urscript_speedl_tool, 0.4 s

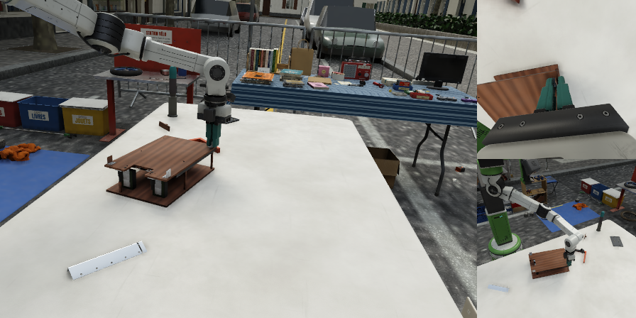R -54 408 1182, 0 100 0, 93 0 -38, 10. Base. Camera 1266, 2 36 93, 100 -7 0

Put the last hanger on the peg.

speedl(in_tool([0.000, 0.001, -0.011, 0.00, 0.00, 0.00]), a=5)
rq_move(222)
set_base([0.000, 0.000, 0.000])
